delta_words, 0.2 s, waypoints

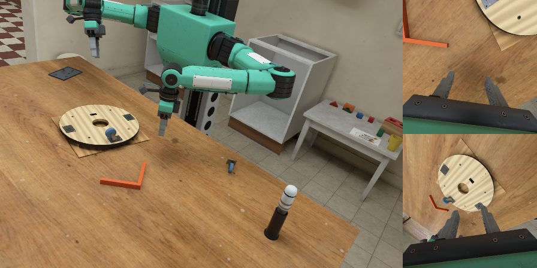R -341 491 1279, 22 88 -41, -3 43 90, 44. L -21 622 1017, -1 100 -1, 5 1 100, 62. Base. Camera 752, 10 52 85, 98 -19 0

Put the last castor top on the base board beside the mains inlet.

R right 43 up 19 near 25 tipnear 9 ccw 11 tipleft 3 L right 53 down 3 near 3 ccw 19 close 3 B500500500
